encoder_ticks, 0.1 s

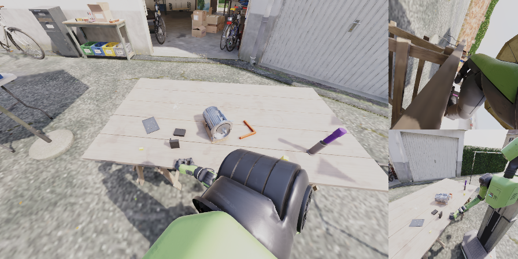R joints -28 18 95 10 -63, 398 -288 8, 79 -53 -30, 55 83 0, 18, tips 17 24 106, 17 70 108, 7 44 74, -10 40 66. Torso joints 737. Base. Head -48 50. Camera 102 -58 728, 43 -48 -77, -74 -67 0
1724,2251,3131,2158,1336,18,17,24,106,17,70,108,7,44,74,-10,40,66,737,0,0,2048,1502,2616

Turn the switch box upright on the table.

1723,2254,3136,2154,1338,18,17,24,106,17,70,108,7,44,74,-10,40,65,737,0,0,2048,1503,2616
